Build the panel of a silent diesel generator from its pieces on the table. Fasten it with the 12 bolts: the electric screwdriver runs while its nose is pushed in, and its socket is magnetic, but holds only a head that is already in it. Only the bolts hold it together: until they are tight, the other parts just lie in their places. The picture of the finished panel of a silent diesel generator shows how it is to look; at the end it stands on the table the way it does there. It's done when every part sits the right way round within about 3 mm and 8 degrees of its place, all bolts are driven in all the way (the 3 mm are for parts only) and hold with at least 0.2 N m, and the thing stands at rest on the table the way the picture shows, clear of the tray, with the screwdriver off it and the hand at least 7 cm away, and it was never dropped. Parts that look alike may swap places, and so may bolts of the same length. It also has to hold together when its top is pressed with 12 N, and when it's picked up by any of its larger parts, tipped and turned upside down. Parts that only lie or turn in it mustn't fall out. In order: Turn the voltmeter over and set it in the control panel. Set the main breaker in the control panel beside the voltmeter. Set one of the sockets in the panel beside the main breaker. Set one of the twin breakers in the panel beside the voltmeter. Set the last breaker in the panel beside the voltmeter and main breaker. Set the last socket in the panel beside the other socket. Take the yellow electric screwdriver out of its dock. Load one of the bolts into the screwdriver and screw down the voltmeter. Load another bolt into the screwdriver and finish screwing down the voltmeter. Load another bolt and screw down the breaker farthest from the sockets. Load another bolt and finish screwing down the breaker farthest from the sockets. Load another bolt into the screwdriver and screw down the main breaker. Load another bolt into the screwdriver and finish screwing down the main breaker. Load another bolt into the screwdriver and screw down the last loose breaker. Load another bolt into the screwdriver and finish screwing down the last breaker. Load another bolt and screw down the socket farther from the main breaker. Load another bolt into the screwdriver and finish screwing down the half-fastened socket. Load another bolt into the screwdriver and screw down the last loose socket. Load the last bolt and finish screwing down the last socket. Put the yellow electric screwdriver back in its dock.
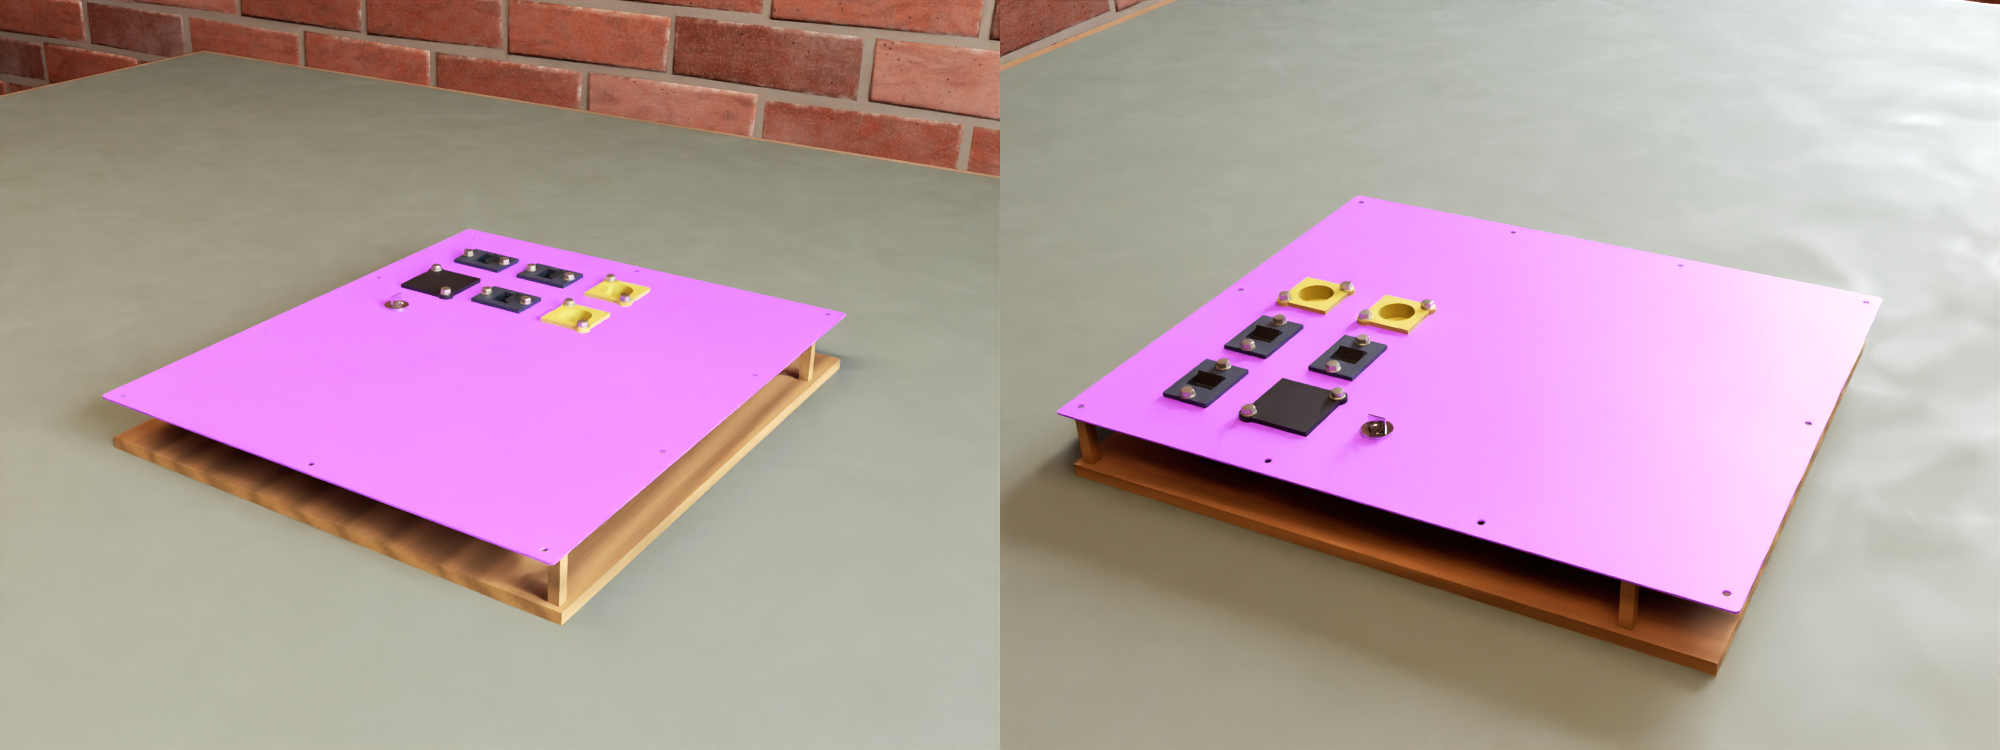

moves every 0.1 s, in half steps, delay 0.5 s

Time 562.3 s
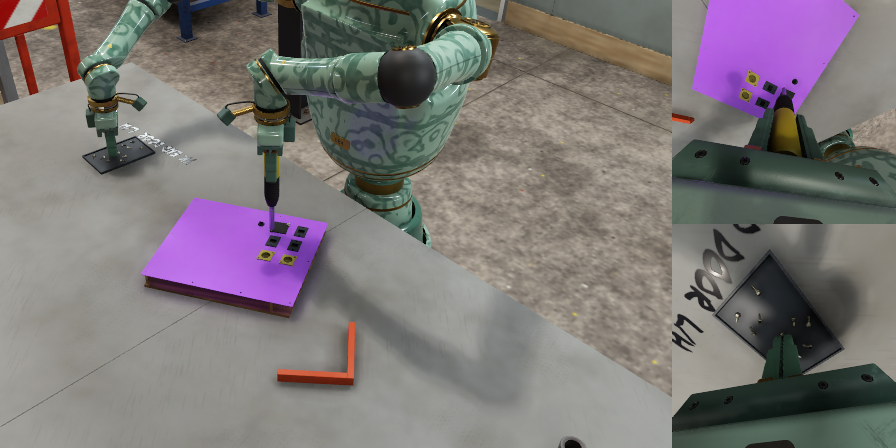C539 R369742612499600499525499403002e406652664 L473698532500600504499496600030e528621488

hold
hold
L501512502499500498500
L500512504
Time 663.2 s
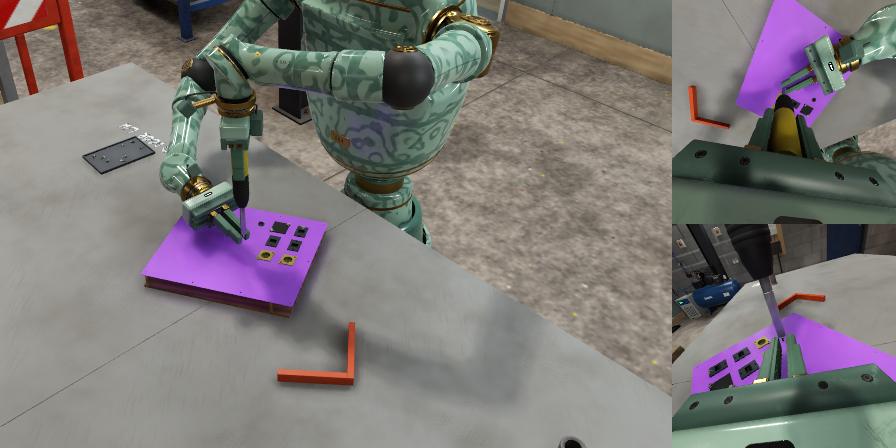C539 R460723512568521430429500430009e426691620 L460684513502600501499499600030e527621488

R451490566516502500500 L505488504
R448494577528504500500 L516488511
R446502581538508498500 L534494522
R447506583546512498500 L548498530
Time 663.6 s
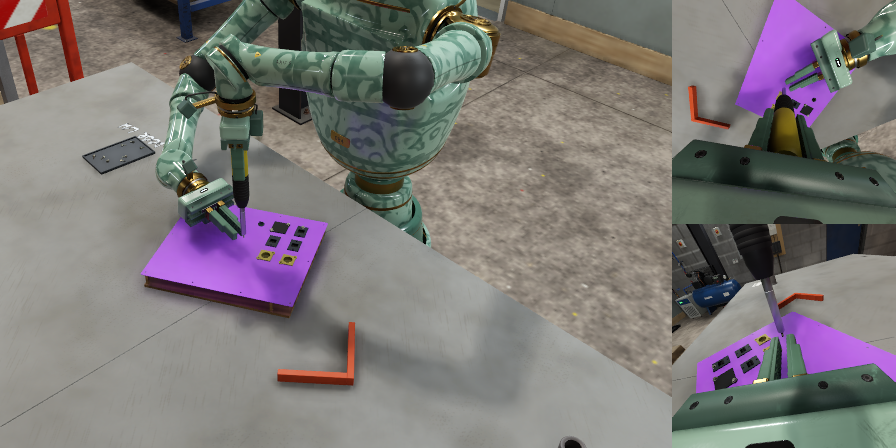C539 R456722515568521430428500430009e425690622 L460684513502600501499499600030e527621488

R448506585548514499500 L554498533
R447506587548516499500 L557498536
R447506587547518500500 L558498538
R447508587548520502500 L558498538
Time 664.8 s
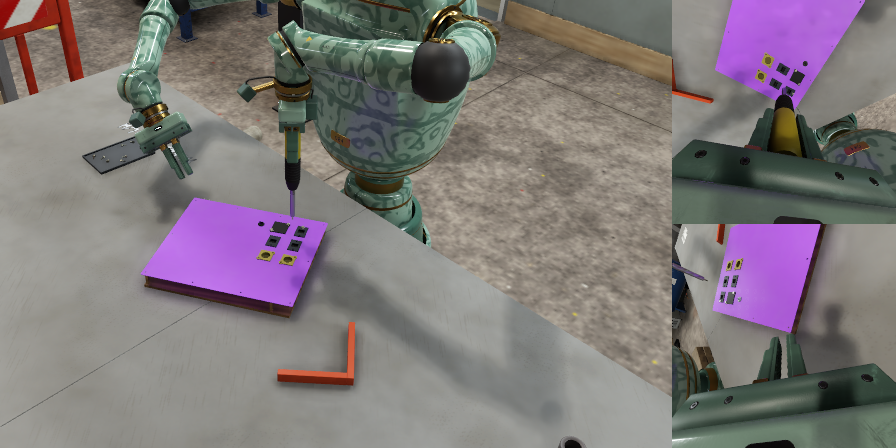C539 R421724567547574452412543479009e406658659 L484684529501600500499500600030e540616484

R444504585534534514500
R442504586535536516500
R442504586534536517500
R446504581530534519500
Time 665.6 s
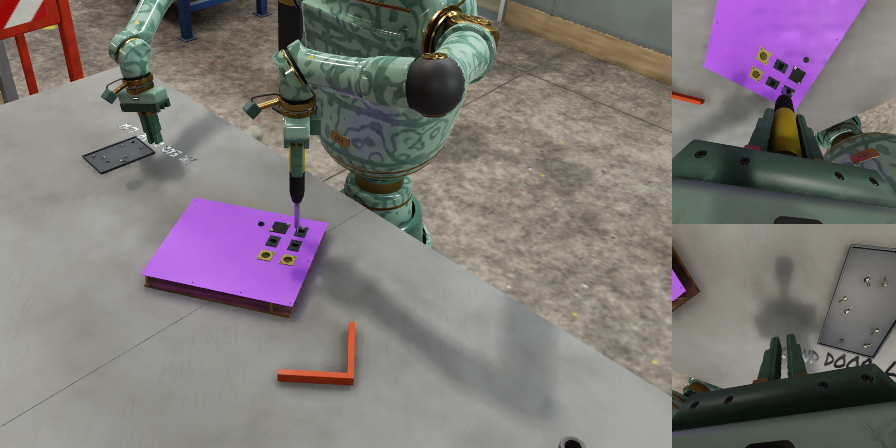C539 R397726605516597484413522544009e410646677 L486693530502600501499499600030e538621483

R496542512
R500536504e493504488
R501526502
R500512500499500503500
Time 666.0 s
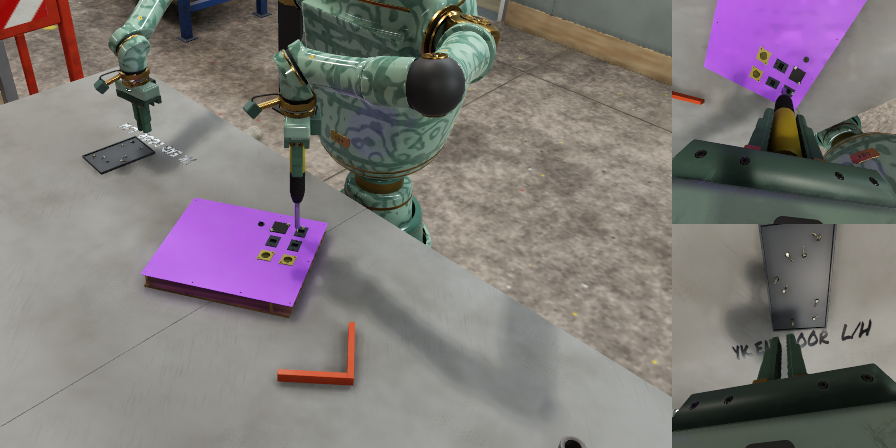C539 R388728619503600498423503564009e413645682 L486693530501600501499499600030e538621483

hold
R500500500
R500500500
hold
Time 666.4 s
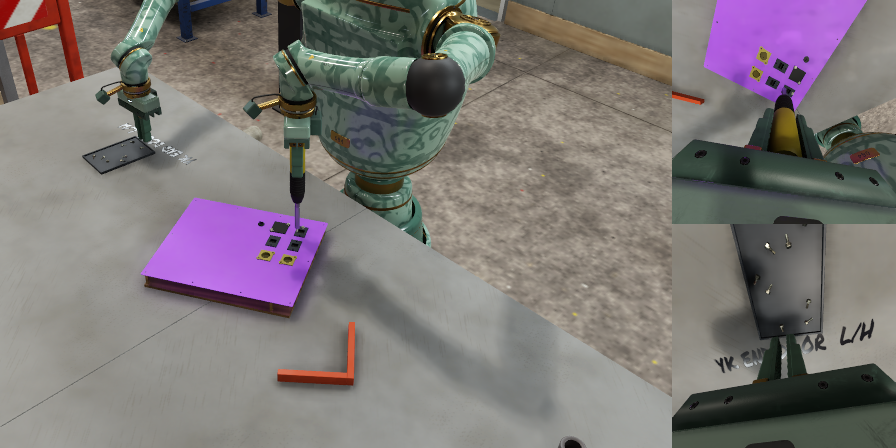C539 R387737622501600501425500566009e412646680 L486693530502600501499499600030e539621483

hold
hold
hold
hold
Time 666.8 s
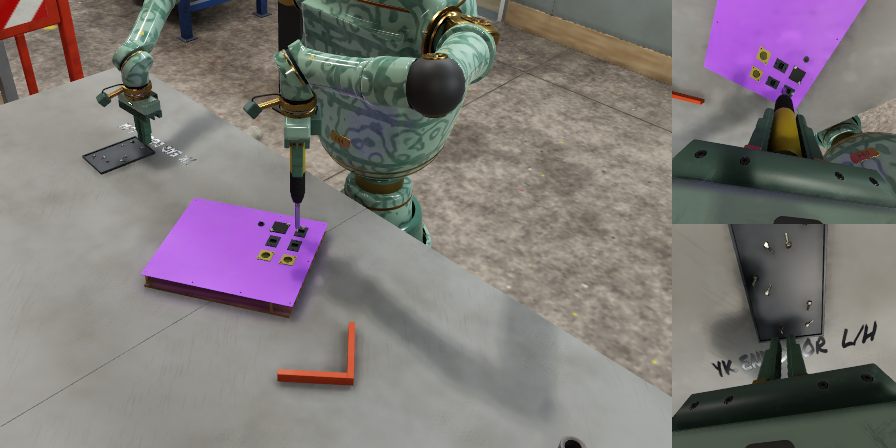C539 R387738622500600501425500566009e412647679 L486693530502600501499499600030e539621483

hold
hold
hold
hold
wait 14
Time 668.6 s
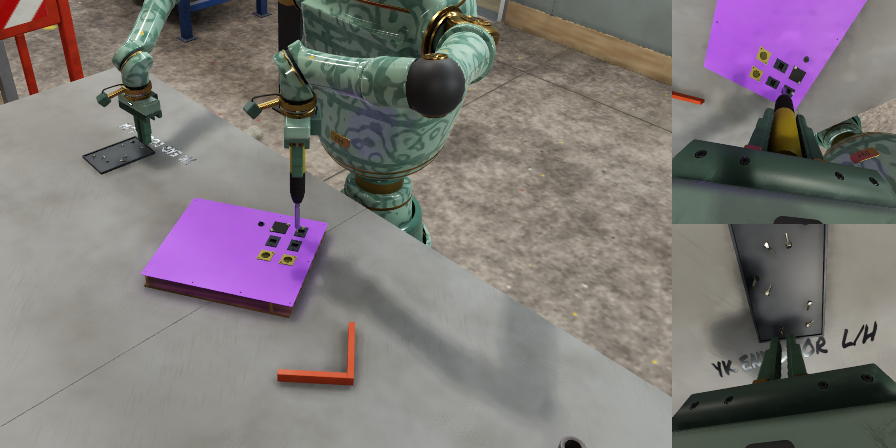C539 R387738622500600501425500566009e412647679 L486693530502600501499499600030e539621483

hold
hold
hold
hold
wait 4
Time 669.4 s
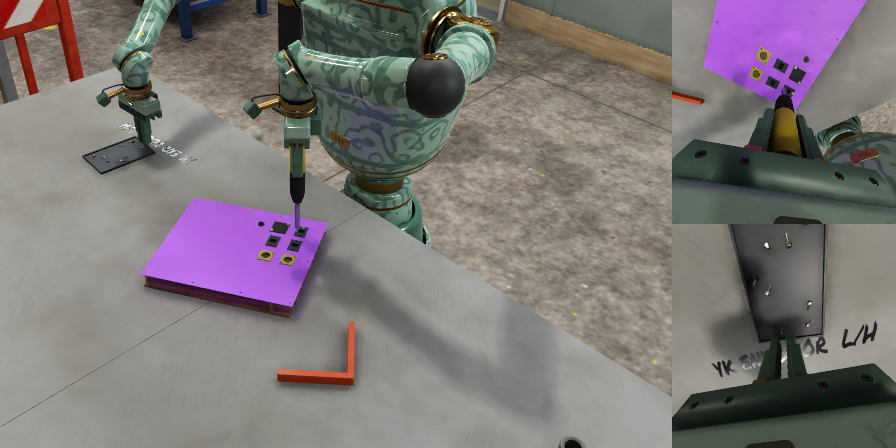C539 R387738622500600501425500566009e412647679 L486693530502600501499499600030e539621483

hold
hold
hold
hold
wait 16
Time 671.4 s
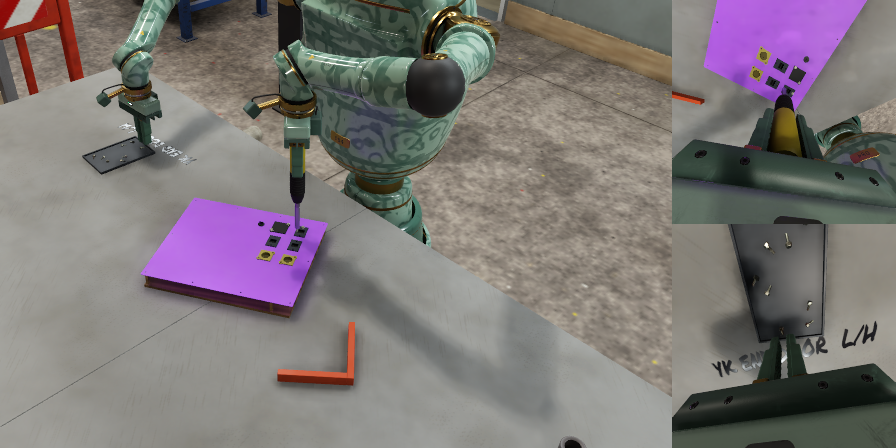C539 R387738622500600501425500566009e412647679 L486693530502600501499499600030e539621483

hold
hold
hold
hold
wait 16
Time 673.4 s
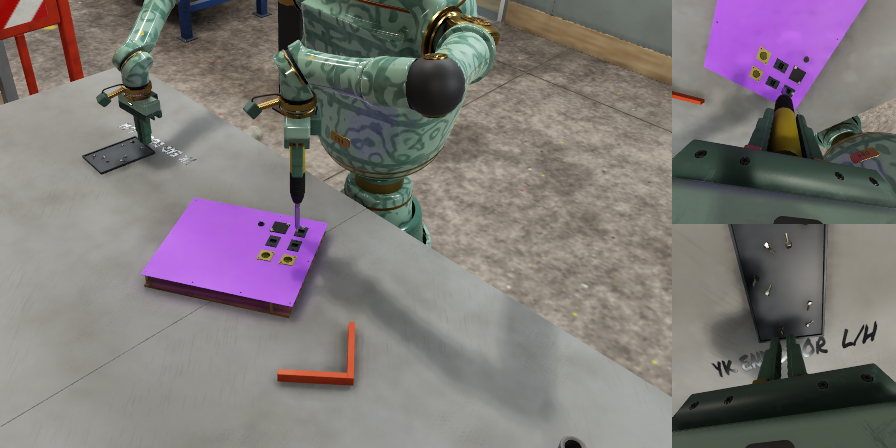C539 R387738622500600501425500566009e412647679 L486693530502600501499499600030e539621483

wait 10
R498500497500498500500
R493502492500494500500
R489504490500494500500
R489504490500494500500
R494502494
R499500498500498500500
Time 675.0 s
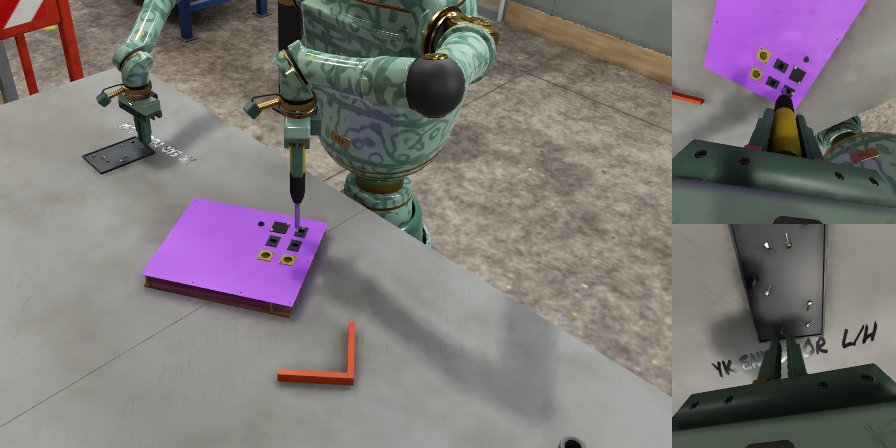C539 R387738622500600501425500566009e412647679 L486693530502600501499499600030e539621483

hold
hold
hold
hold
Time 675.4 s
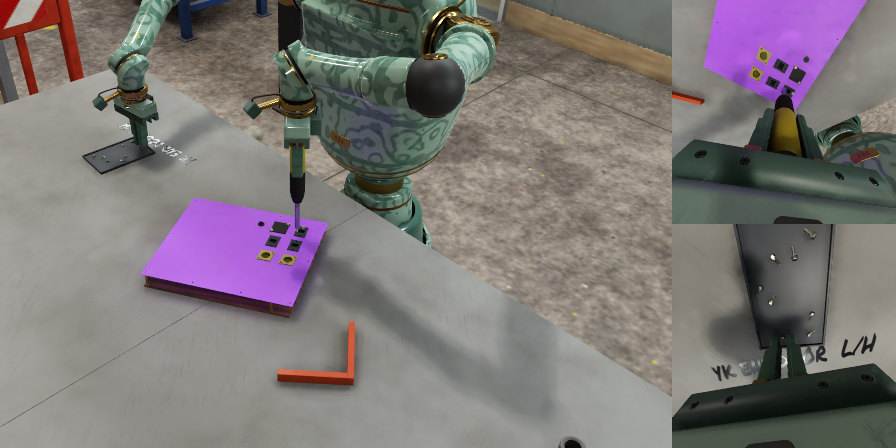C539 R385739619500600501422500563009e411647677 L486693530502600501499499600030e539621483

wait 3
R502502499
R501506497
R499508498
R500506500
R501506502
R501508502
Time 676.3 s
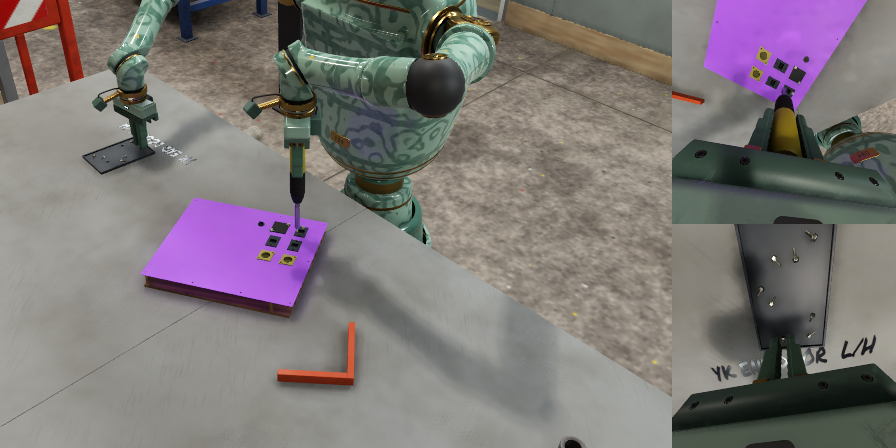C539 R384739619500600501422500562009e410648676 L486693530502600501499499600030e539621483

R501508502
R501506502
R500500500
hold
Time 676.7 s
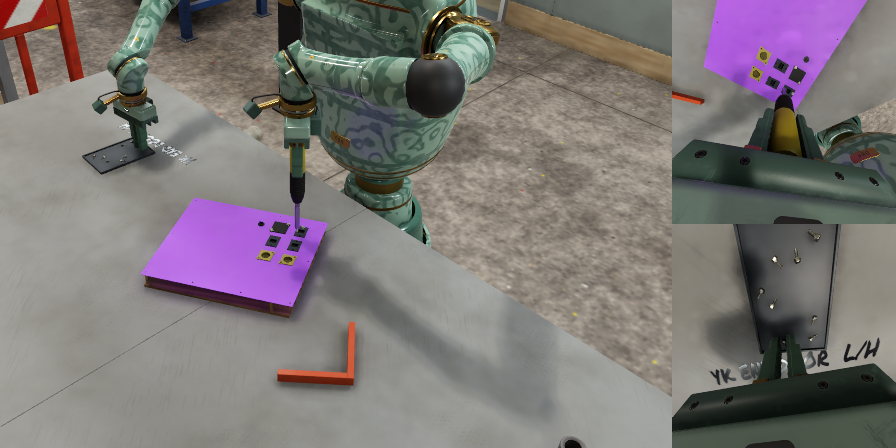C539 R384741619500600501422500562009e410648675 L486693530502600501499499600030e539621483

hold
hold
hold
hold
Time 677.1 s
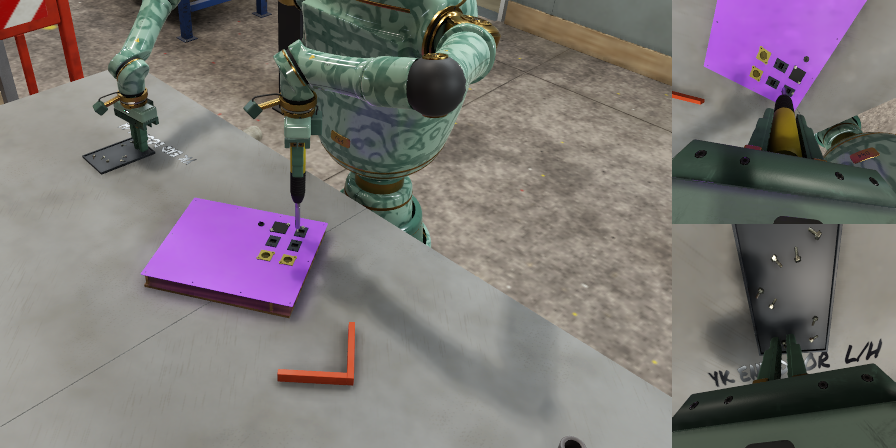C539 R384742619500600501422500562009e410649675 L486693530501600501499499600030e539621483

hold
hold
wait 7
R501500502500500500503
R501500502500500500503
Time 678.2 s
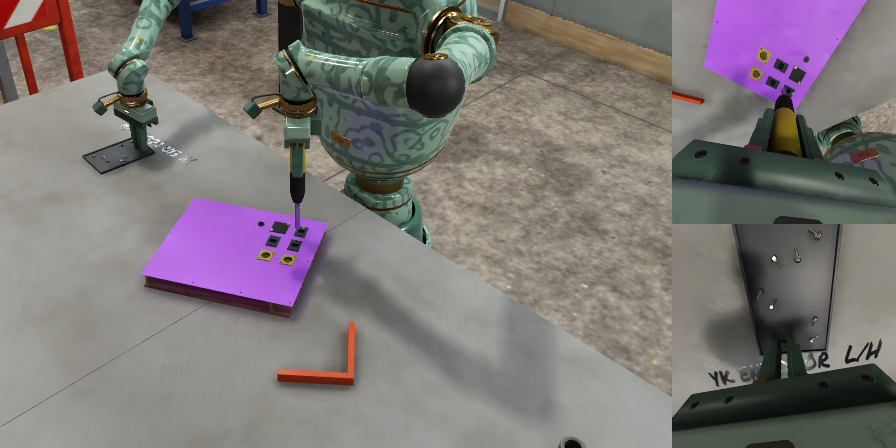C539 R384742619500600501422500562009e410649675 L486693530502600501499499600030e539621483

R501500502500500500495
hold
R500500500500500500497
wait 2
R497498499
R493498497
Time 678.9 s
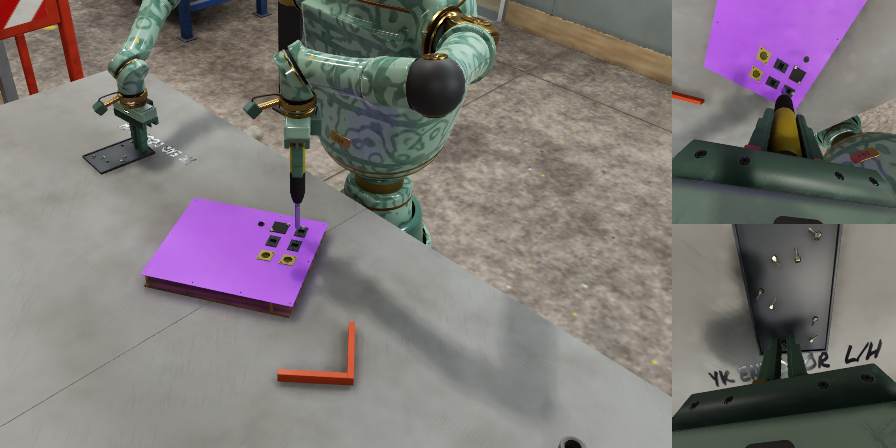C539 R384742619500600501422500562006e410649675 L486693530502600501499499600030e539621483

R489498493
R490498492
R492500495
R496502498500500500505
hold
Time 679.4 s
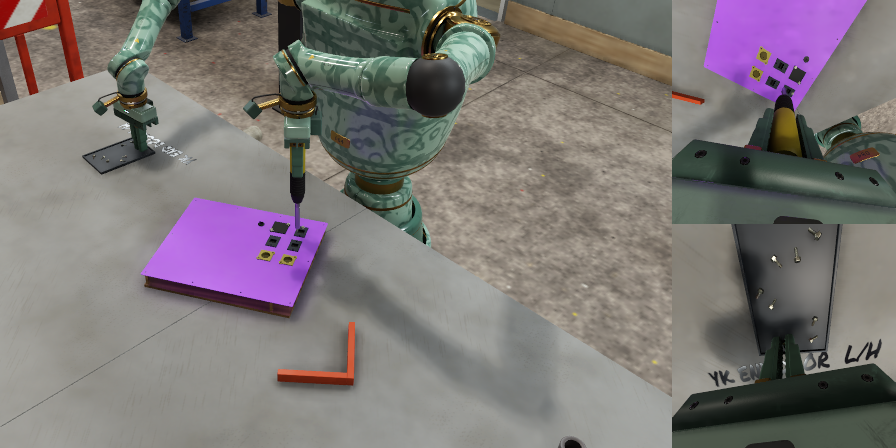C539 R384742619500600501422500562006e410649675 L486693530502600501499499600030e538621483

hold
hold
R501500502
R505498504
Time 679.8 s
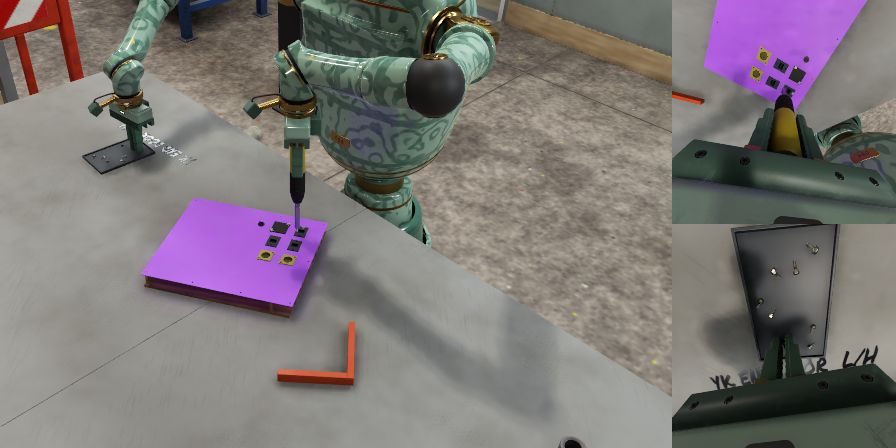C539 R382742617500600501422500562006e409649673 L486693530502600501499499600030e539621483

R508498509
R510498513
R510500513
R505502509
R502502503
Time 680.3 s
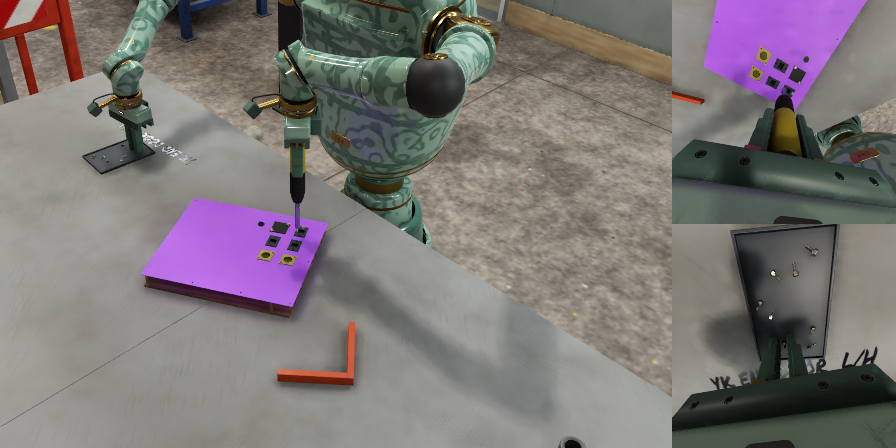C539 R382742617500600501422500562011e409649673 L486693530502600501499499600030e539621483

hold
hold
hold
R501502502500500500500
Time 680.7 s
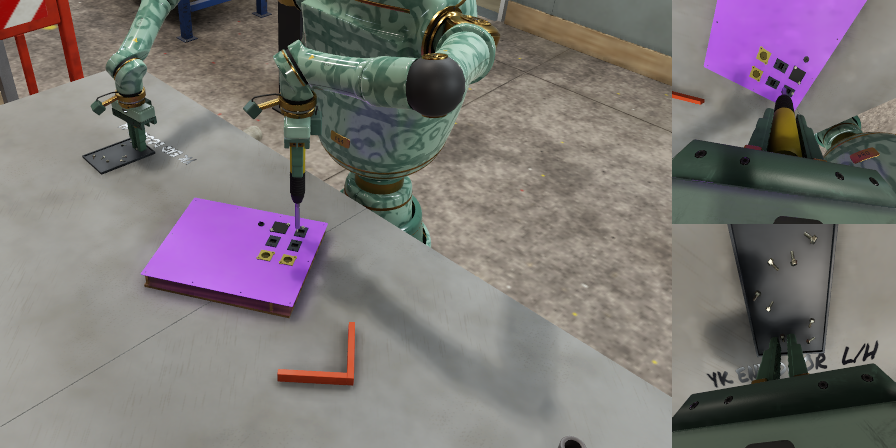C539 R384742619500600501422500562011e410649675 L486693530502600501499499600030e539621483

hold
hold
hold
hold
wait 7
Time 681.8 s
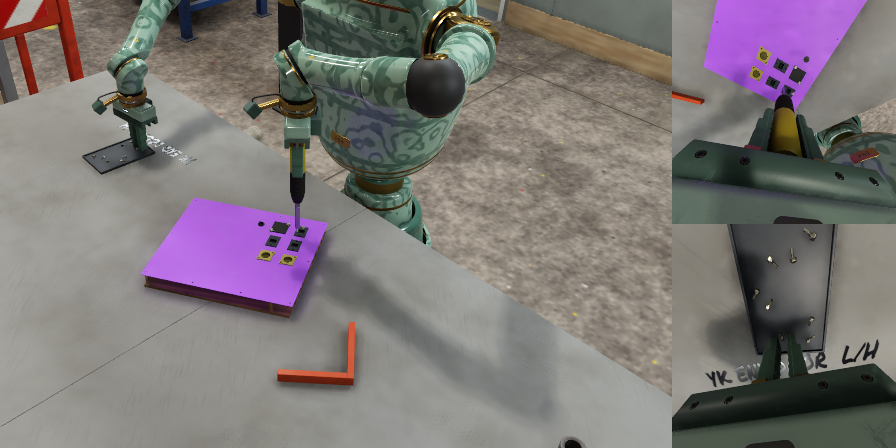C539 R384742620500600500422500562011e410649676 L486693530502600501499499600030e539621483

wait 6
R501502502500500500489
hold
hold
hold
hold
hold
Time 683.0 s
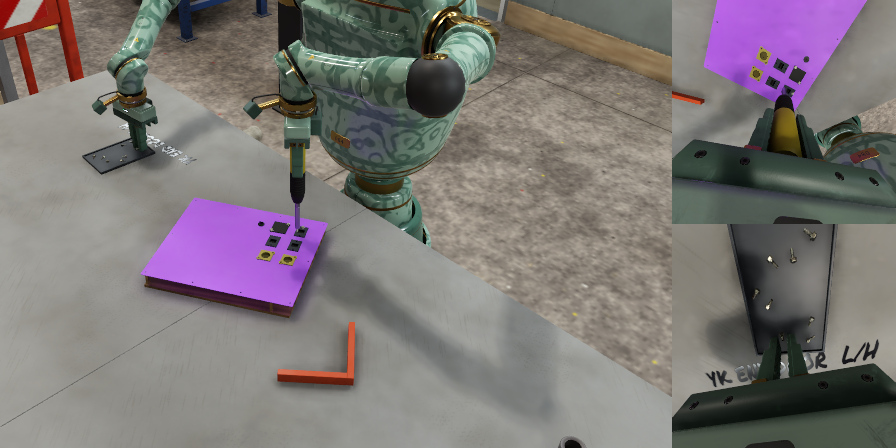C539 R384742620500600500422500562011e410649676 L486693530502600501499499600030e539621483

hold
hold
hold
hold
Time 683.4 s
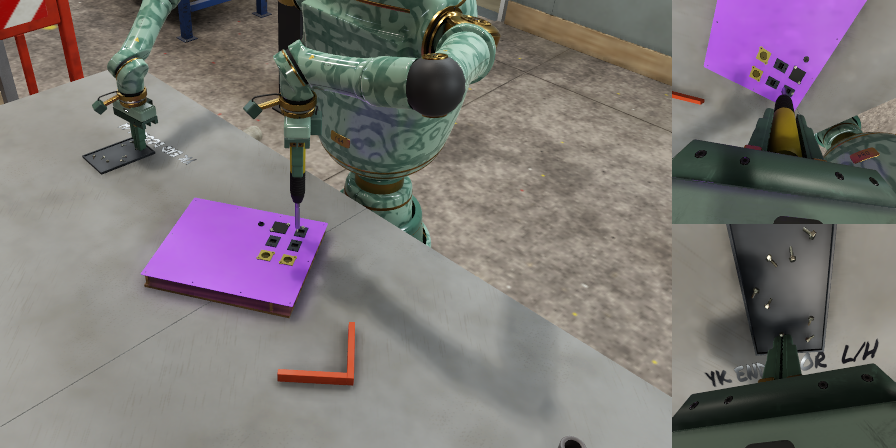C539 R384742620500600501422500562001e410649676 L486693530502600501499499600030e538621483

hold
hold
hold
hold
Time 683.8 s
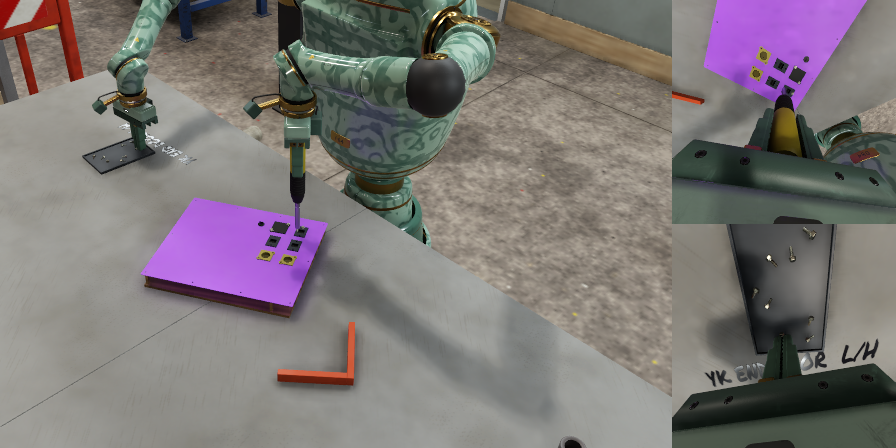C539 R384742620500600501422500562001e410649676 L486693530502600501499499600030e538621483

hold
hold
hold
hold
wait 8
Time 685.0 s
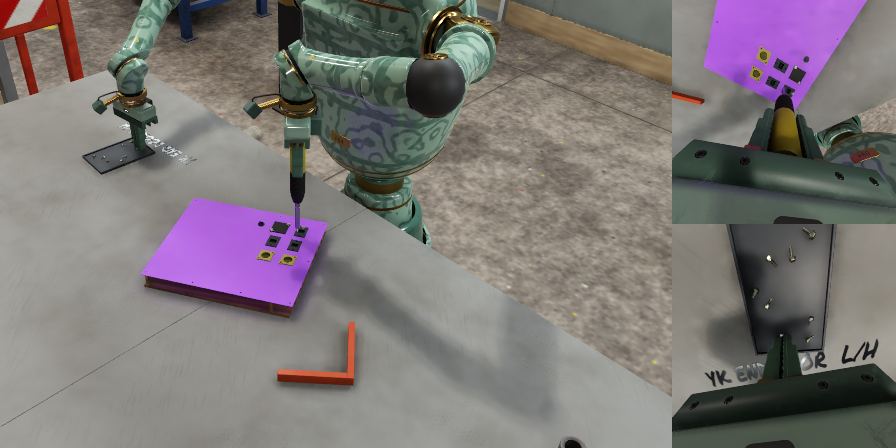C539 R384742620500600501422500562002e410649676 L486693530502600501499499600030e539621483

L503502501
L505506501
L507508503
L504508502
L501506502
L500504500
L500506500
R500500500 L500498500
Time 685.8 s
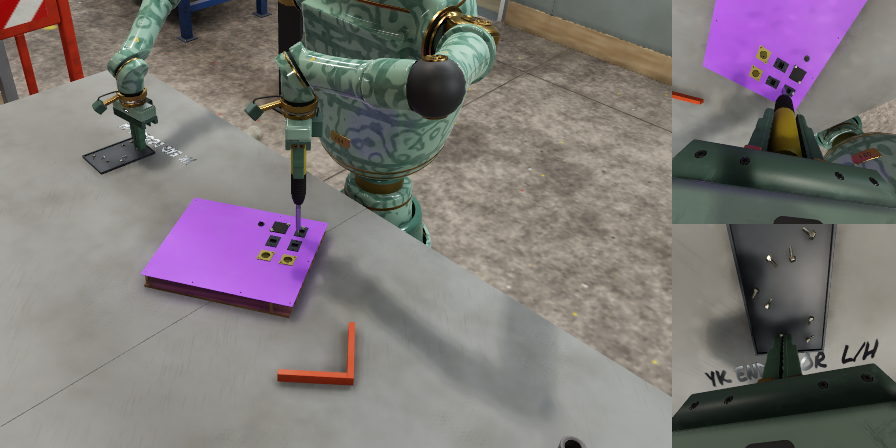C539 R384742620500600501422500562002e410649676 L486694530501600501499499600030e539622483

hold
hold
hold
L501498502
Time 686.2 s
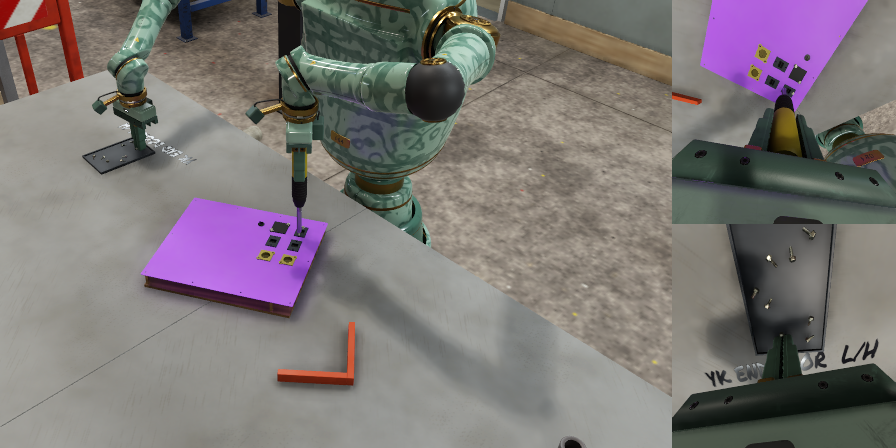C539 R384742620500600501422500562002e410649676 L487696530502600501499499600030e538623483

hold
hold
hold
hold
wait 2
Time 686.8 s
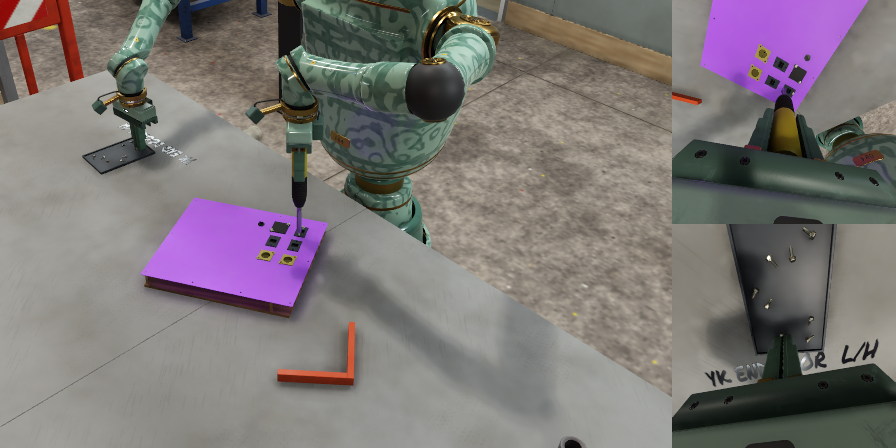C539 R384742620500600501422500562002e410649676 L487696530502600501499499600030e538623483

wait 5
L502498499
hold
L503500498
hold
L503500501
L502500503
L500500504
L498500504
L498500501
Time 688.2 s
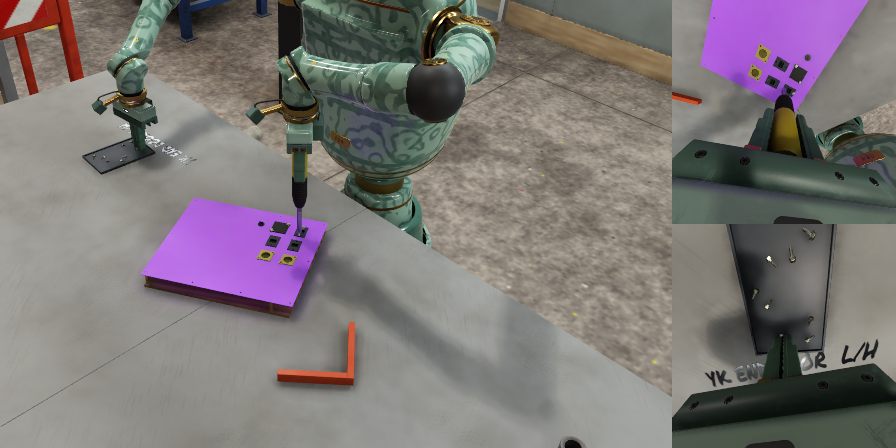C539 R384742620500600501422500562002e410649676 L487696530501600501499499600029e539623482

hold
L502498499
hold
hold
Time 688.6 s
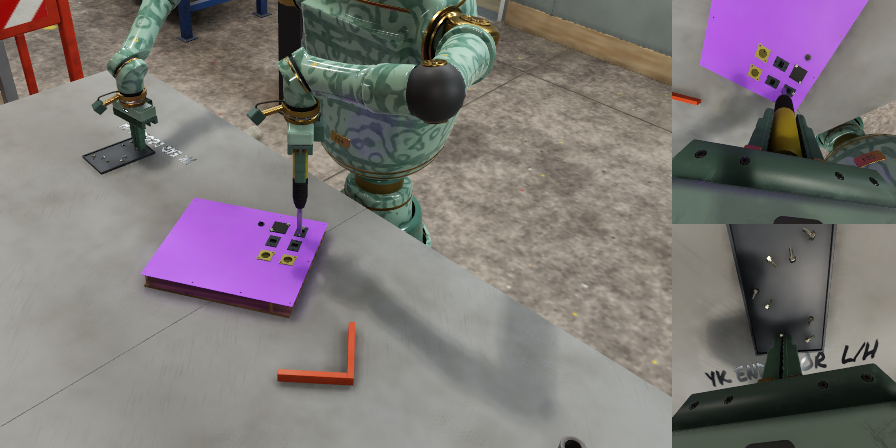C539 R384742620500600501422500562002e410649676 L487697530501600500499500600030e539623482

hold
Le497480507
hold
hold
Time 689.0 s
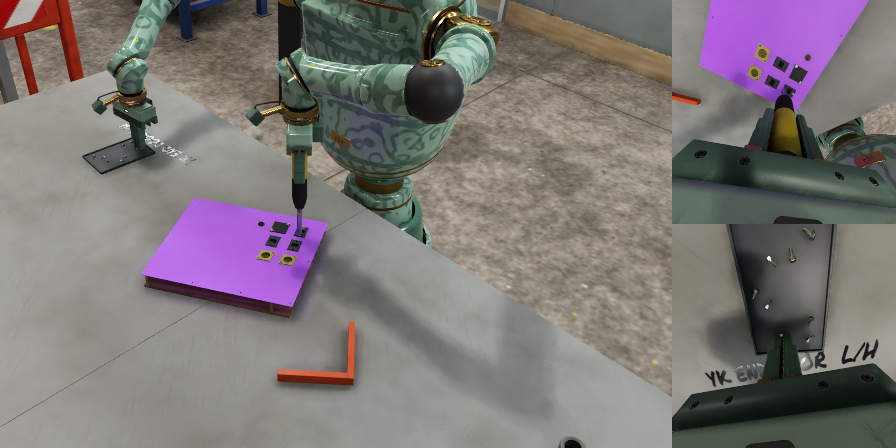C539 R384742620500600501422500562002e410649676 L487697530502600501499499600030e538624482

hold
hold
hold
hold
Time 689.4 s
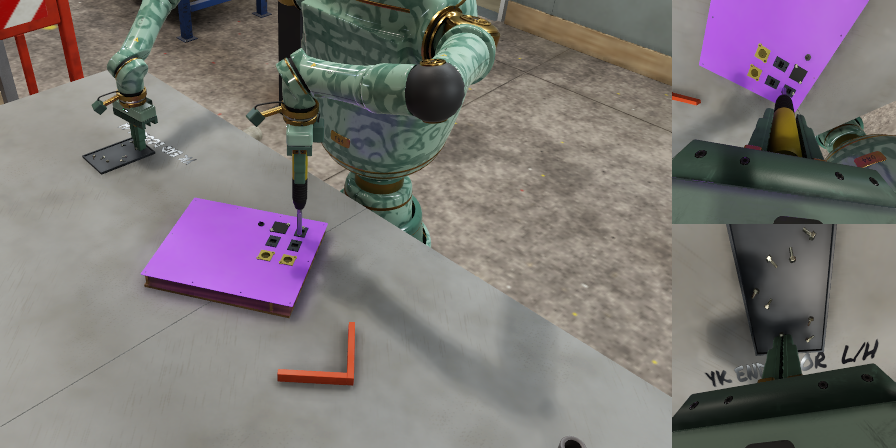C539 R384742620500600501422500562002e410648675 L487697530502600501499499600030e538622483

hold
hold
L501500502
L501506502
L501510502
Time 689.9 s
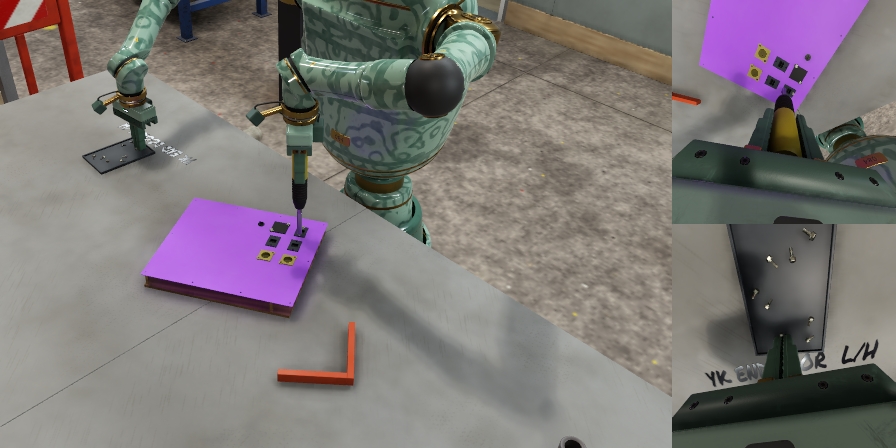C539 R384742620500600500422500562002e410648675 L487697530502600501499499600030e538621483

L500512500
L502510499
hold
L501508502
L501510502
hold
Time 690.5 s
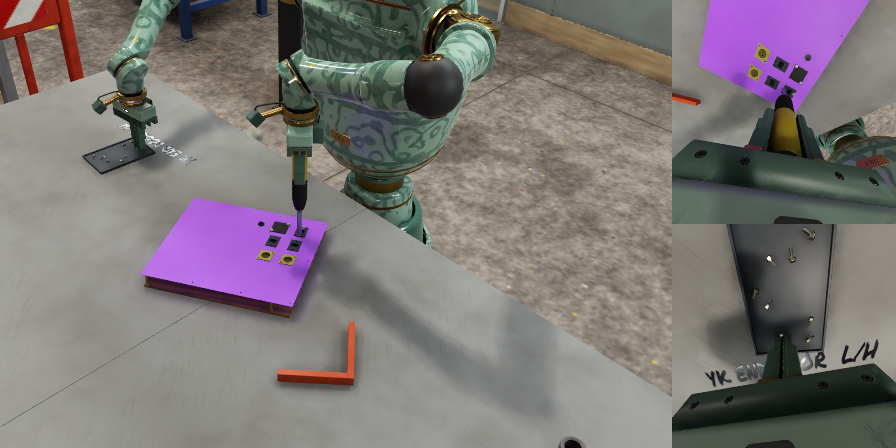C539 R384742620500600500422500562002e410648675 L487698530501600500499500600030e538622483

hold
L502512499
hold
hold
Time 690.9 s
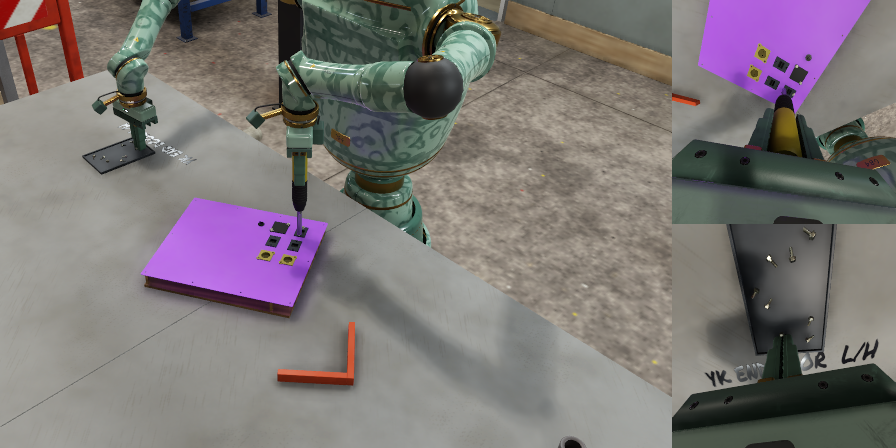C539 R384742620500600500422500562002e410648675 L487698530502600500499500600030e538622483

L501510502
hold
hold
L502512499
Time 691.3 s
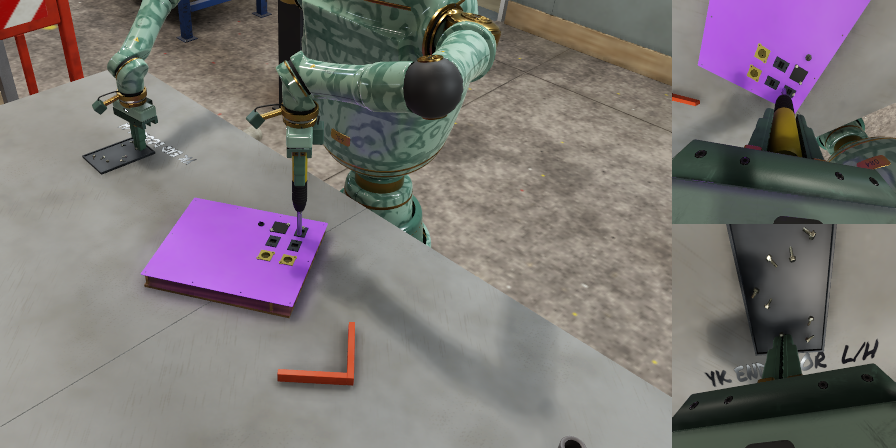C539 R384742620500600500422500562002e410648675 L487698530502600500499500600030e538622483

hold
hold
hold
hold
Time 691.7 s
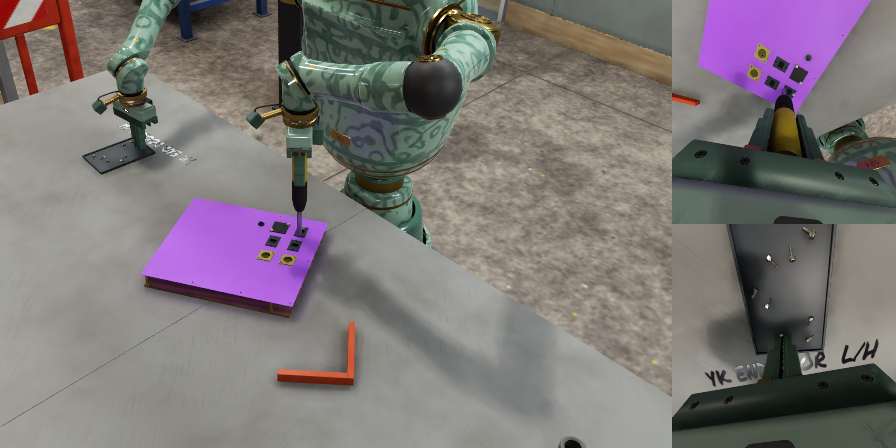C539 R384742620500600500422500562002e410648675 L487699530502600500499500600030e538622483

hold
hold
hold
hold
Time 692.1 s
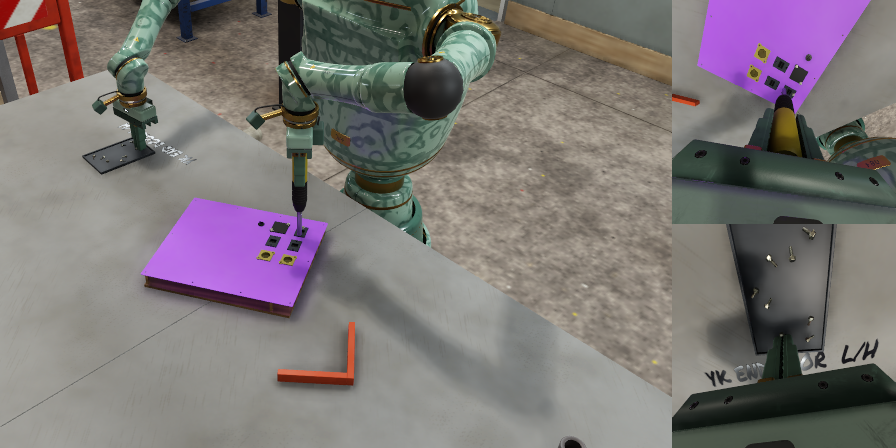C539 R384742620500600500422500562002e410648675 L487699530502600501499499600030e538622483

L501512502
hold
hold
hold
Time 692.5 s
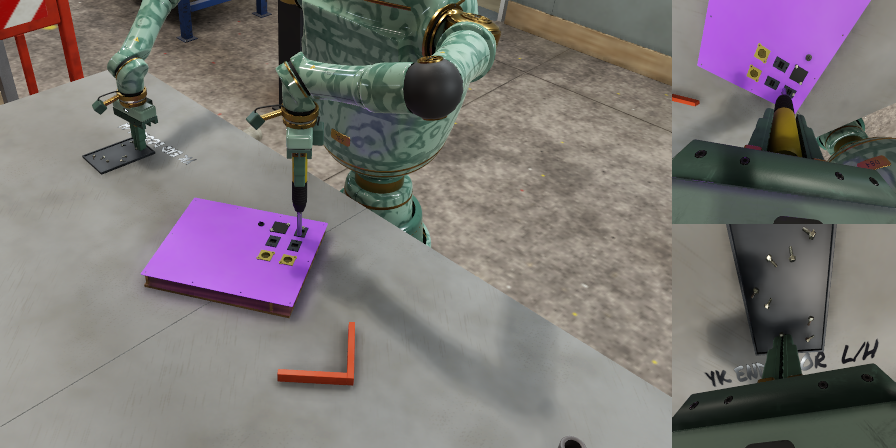C539 R384742620500600500422500562002e410648675 L487699530502600501499499600030e538623483

hold
hold
hold
hold
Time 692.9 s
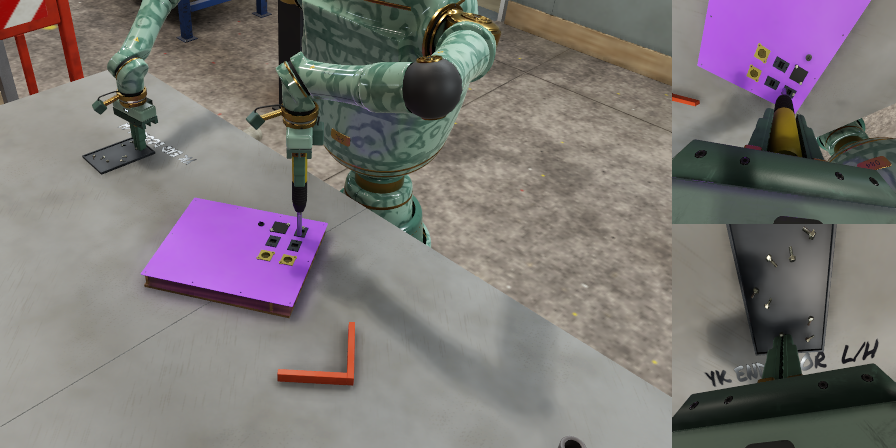C539 R384742620500600500422500562002e410648675 L487699530502600500499500600030e537622483

L502512499
hold
hold
hold
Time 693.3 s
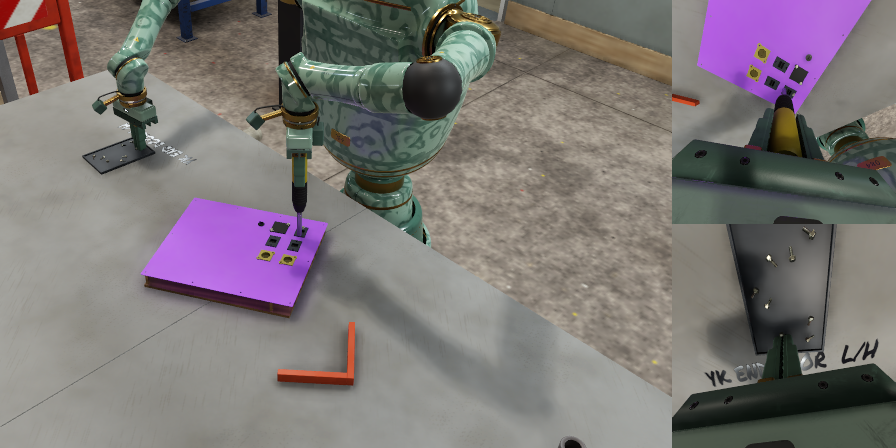C539 R384742620500600500422500562002e410648675 L487699530502600500499500600030e537623483

hold
hold
hold
hold
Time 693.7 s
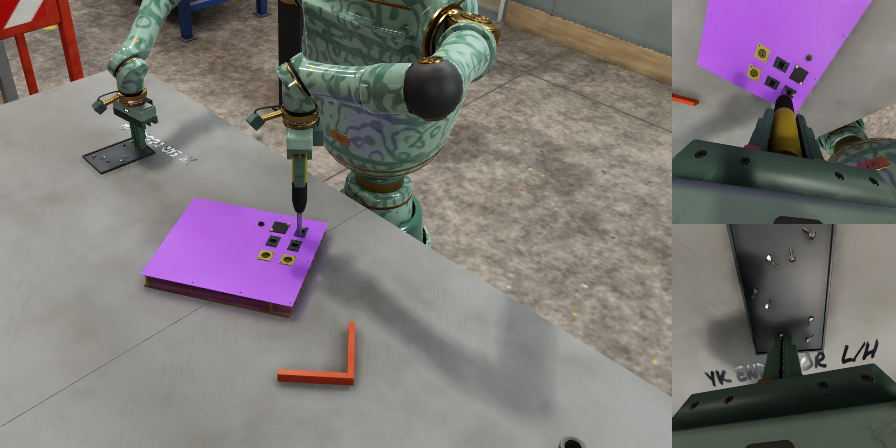C539 R384742620500600500422500562002e410648675 L487699530501600501498499600030e538623483

hold
hold
hold
hold
Le488458514
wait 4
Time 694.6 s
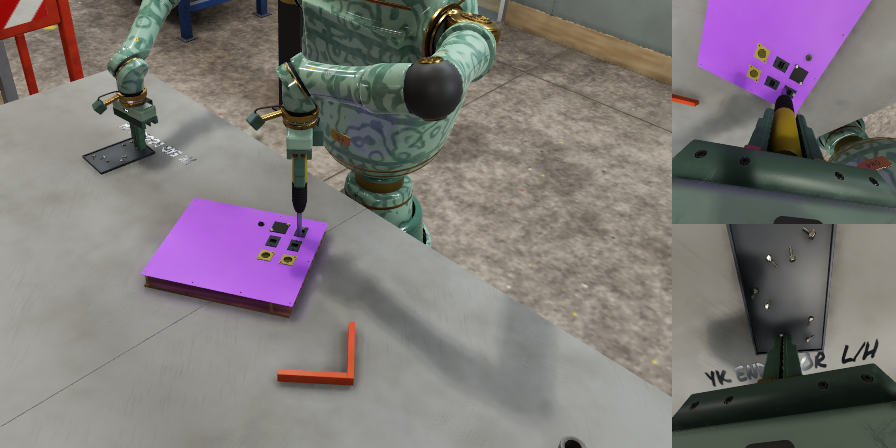C539 R384742620500600500422500562002e410648675 L487699530502600501499499600030e538623483

hold
hold
hold
hold
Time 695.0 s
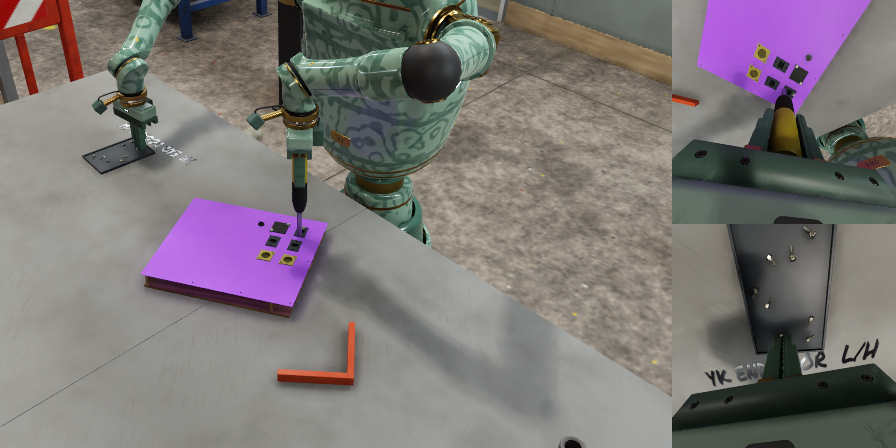C539 R384742620500600500422500562002e410648676 L487699530502600500499500600030e536617485

hold
hold
hold
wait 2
R500496500 L501508502
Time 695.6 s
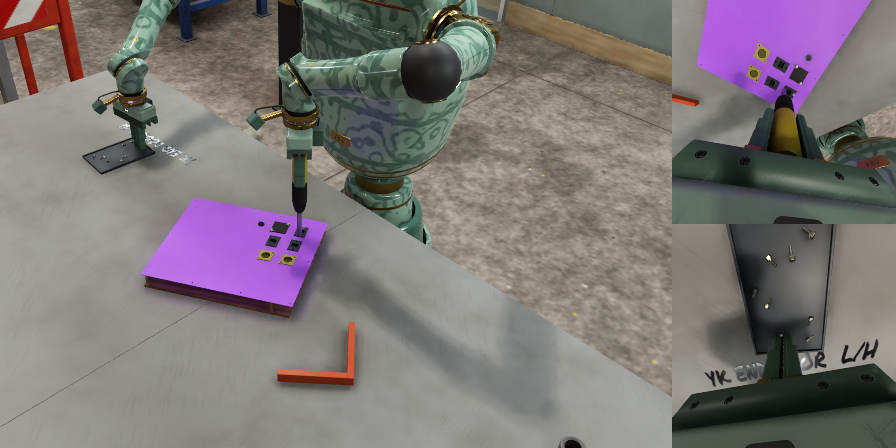C539 R384742620500600500422500562002e410648676 L487699530501600501499499600030e536617485

R500488500 L501500502
R501474497 L503488501
R502458496499498498500 L503470501
R507448491498496497500 L500458500
R514452480495492496500 L495456496
R523464465490486492500 L487464489
R536476443483478487500 L474472480
R551486425477470481500 L464476475
